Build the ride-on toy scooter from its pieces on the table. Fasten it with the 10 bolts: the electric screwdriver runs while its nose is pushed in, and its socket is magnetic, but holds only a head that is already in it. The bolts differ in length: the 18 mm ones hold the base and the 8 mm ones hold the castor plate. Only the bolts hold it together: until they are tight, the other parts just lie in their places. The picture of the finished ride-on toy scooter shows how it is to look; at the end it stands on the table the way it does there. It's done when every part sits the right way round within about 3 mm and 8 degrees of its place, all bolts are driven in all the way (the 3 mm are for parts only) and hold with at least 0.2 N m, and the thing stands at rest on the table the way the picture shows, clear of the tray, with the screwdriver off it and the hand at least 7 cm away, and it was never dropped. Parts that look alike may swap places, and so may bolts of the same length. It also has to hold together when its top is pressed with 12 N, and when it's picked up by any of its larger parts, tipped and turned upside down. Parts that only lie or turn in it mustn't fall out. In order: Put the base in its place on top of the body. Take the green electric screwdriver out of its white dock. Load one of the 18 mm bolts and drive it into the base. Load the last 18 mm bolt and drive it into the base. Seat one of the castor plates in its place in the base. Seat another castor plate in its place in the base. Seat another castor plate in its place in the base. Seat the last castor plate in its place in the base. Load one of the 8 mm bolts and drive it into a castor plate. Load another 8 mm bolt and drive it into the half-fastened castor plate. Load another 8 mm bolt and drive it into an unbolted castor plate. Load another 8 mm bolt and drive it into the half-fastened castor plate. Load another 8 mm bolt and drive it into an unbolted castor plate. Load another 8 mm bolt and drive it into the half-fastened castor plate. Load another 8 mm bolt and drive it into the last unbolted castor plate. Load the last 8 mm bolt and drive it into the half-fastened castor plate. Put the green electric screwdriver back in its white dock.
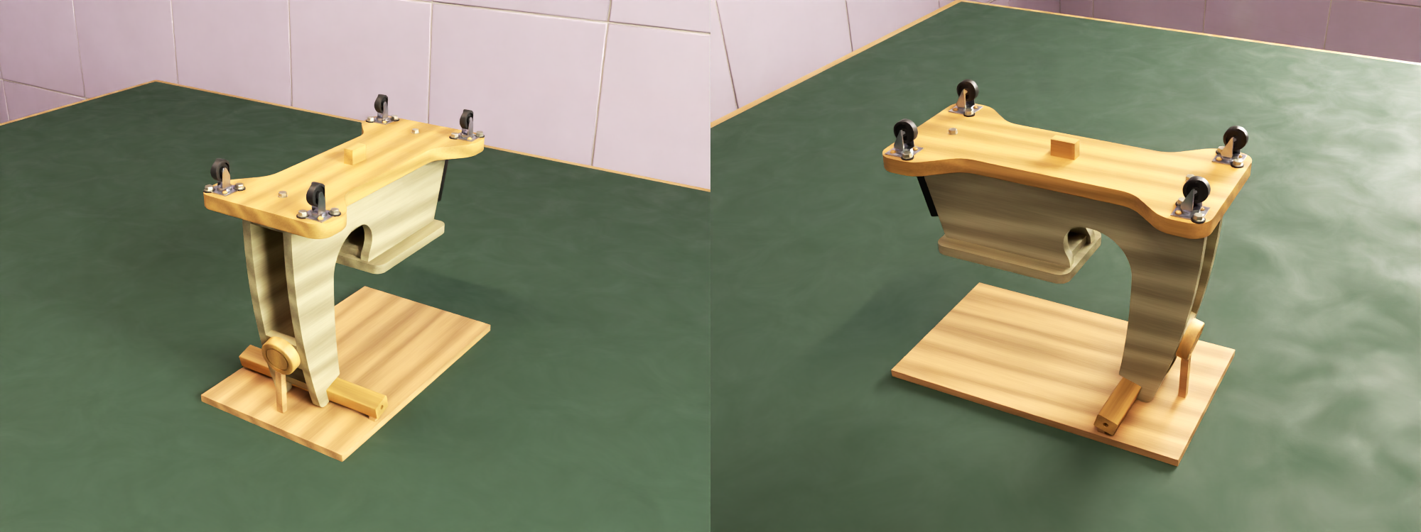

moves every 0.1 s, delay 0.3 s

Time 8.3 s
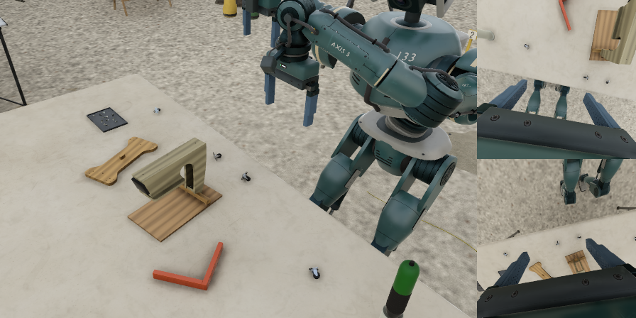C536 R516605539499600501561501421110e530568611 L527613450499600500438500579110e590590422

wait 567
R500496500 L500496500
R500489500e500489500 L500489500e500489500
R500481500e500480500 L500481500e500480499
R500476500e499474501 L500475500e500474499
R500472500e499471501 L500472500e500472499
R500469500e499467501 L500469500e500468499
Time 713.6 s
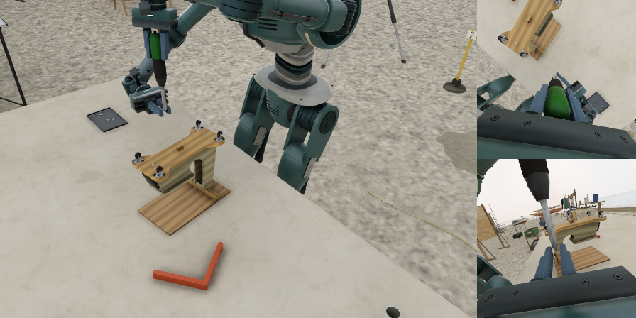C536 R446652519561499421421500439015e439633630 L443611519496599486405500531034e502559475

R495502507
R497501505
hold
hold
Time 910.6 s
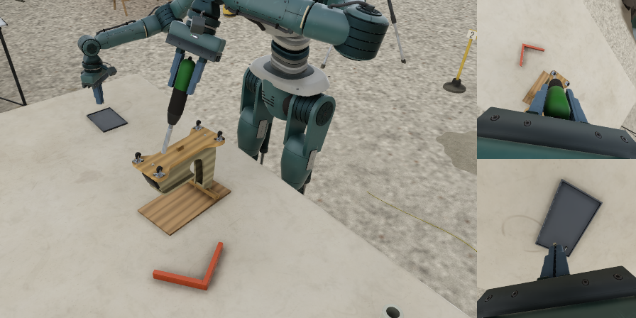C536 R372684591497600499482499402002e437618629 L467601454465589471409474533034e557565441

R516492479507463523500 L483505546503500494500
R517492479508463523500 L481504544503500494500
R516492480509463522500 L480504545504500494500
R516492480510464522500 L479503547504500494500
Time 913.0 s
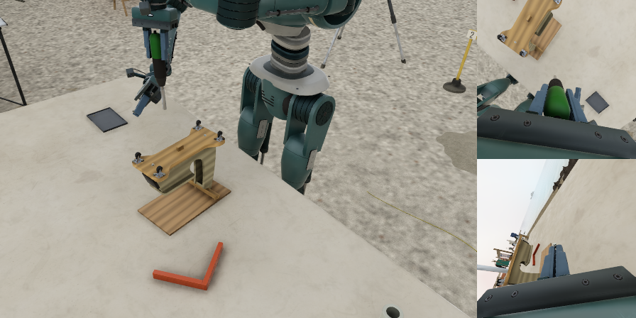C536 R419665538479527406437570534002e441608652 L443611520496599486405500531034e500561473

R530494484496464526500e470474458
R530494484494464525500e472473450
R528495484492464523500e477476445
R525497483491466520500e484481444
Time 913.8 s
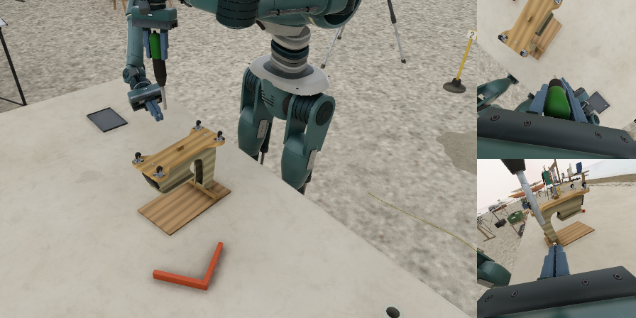C536 R441661524553527420416506446002e419590619 L443611520496599486405501531034e499561473

hold
hold
hold
hold
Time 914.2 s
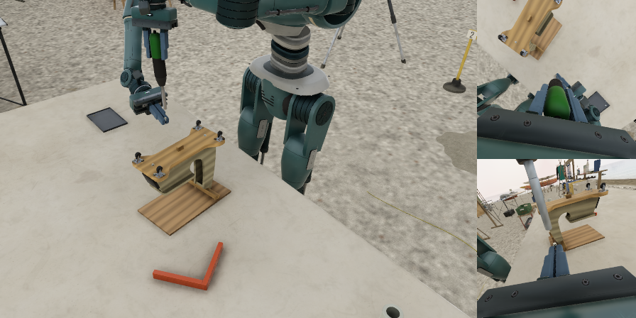C536 R445662521559527424421500439002e418590611 L443611520496599486405501531034e499561473

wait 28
R500499500
R501496500
R502492501
R503488500
R503486500
R501488499
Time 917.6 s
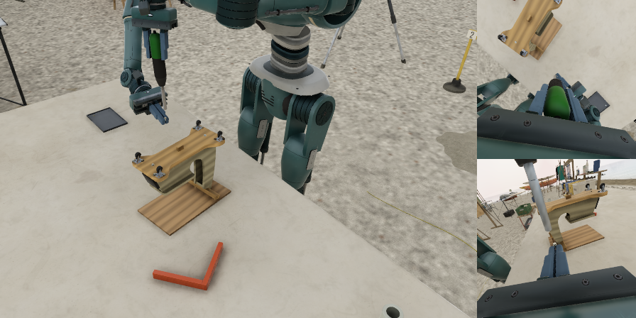C536 R445661520559527424421501439002e418589611 L443611520496599486405501531034e499561473

R500492500
R500495500
hold
R500500500
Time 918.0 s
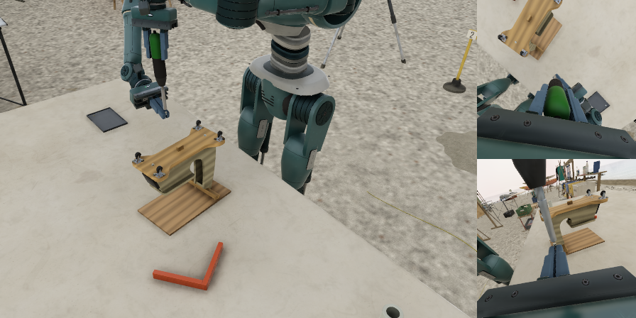C536 R446656520559527424421501439002e417586613 L443611520496599486405501531034e499561473

hold
hold
hold
hold
hold
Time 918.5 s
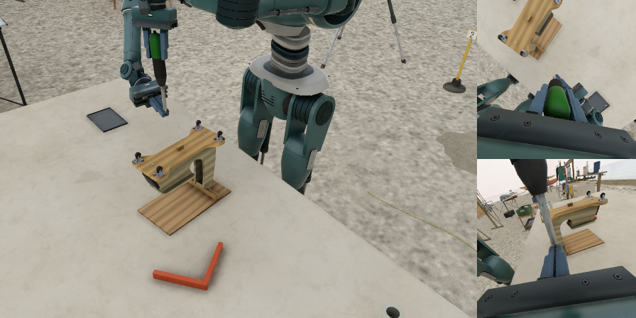C536 R446655520559527424421501439002e417585613 L443611520496599486405501531034e499561473

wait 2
R500501501
hold
R500500501
R500498501
R500497500
R499496500
R500495500
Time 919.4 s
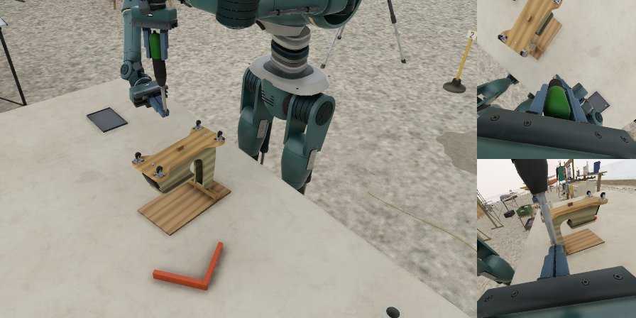C536 R446655521559527424421501439002e417585614 L443611520496599486405501531034e499561473

R500494501
R500494500499499499500
R500493500495499496500
R501493499491500493500
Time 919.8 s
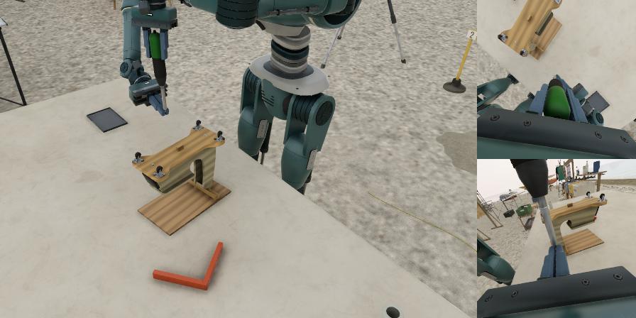C536 R446654521559528424421501439002e417584614 L443611520497599487405501531034e499561473

R501494499489500492500
R502496499489500491500
R502497498489500491500
R502498498490500492500
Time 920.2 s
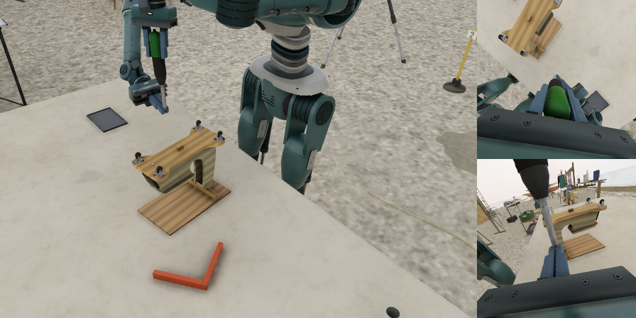C536 R446652521560519422421501439002e417586615 L443610520497599487405501531034e499561473

R501498499493500495500
hold
R500500499
R500503499
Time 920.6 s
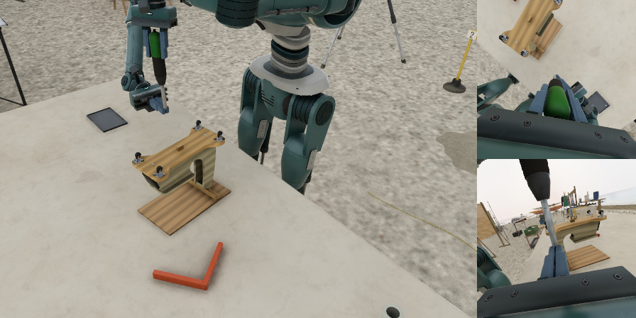C536 R446652520561500421421500439002e420595613 L443611520497599486405501531034e499561474

R500503499
hold
hold
hold
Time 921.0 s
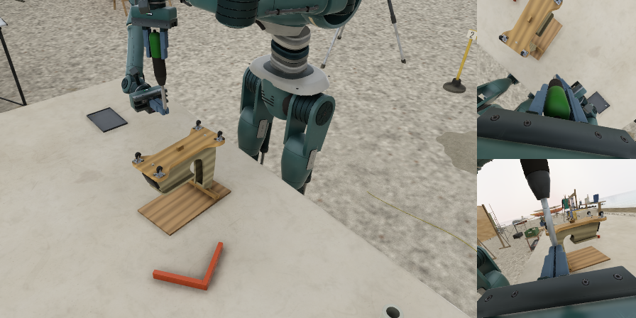C536 R446652520561499421421500439001e420596612 L443611520497599486405501531034e499561474

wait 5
R500500500500500500515
R500500500500500500514
hold
hold
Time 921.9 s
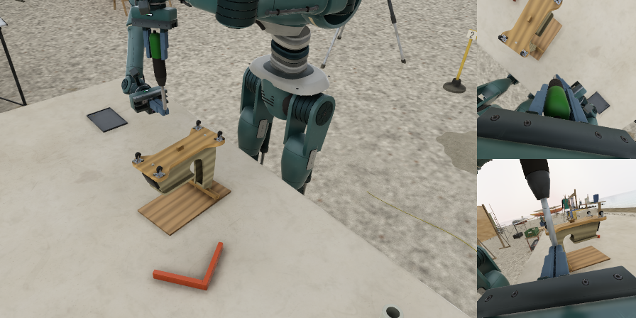C536 R446653520561499421421500439002e420597612 L443611520497599486405501531034e499561474

R500501501
R498502503
R495502506
R494502507
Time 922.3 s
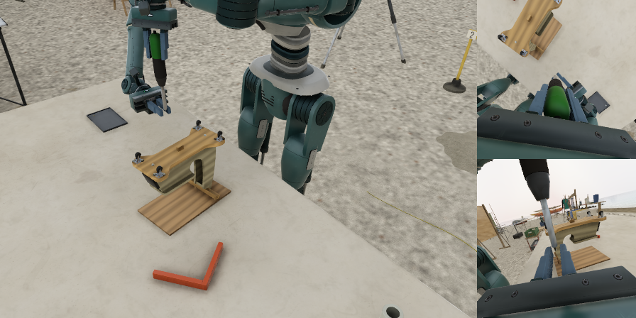C536 R446653520561499421421500439015e420596612 L443611520496599486405501531034e499561473

R496502507
R498501504
hold
hold
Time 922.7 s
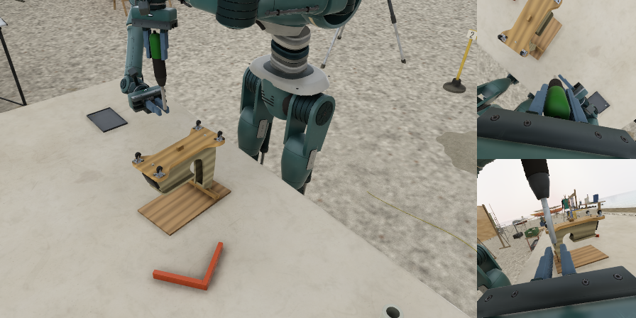C536 R444653522561499421421500439015e420596613 L443611520496599486405501531034e499561473

hold
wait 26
Re502506506
R500500501 L500498500
R497502504500501500500e503505509 L501493499
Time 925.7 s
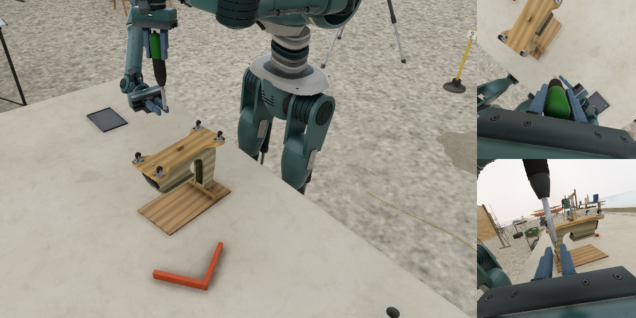C536 R444653523561499421421500439015e420596613 L443611520496599486405501531034e499561473

R493503507500503501500 L504486497
R490505508502512506500 L511477491
R488504505503523511500 L518470485e517475485
R489504503504529515500 L522468480e524468482
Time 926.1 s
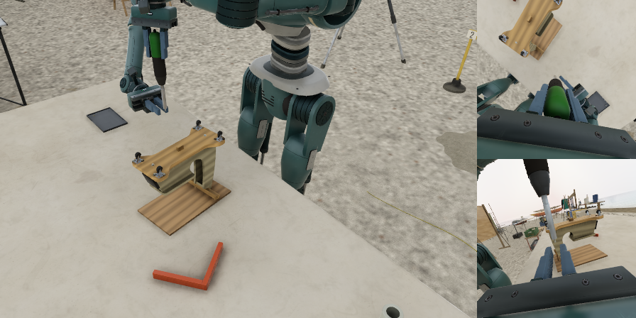C536 R443654524561499420420500439015e421598616 L444610520496599486405501531034e500561473

R490504502506530516500 L524469479e527467482
R492504502508524513500 L521477482
R495503503508514508500 L514487487
R497503502507508504500 L509496491
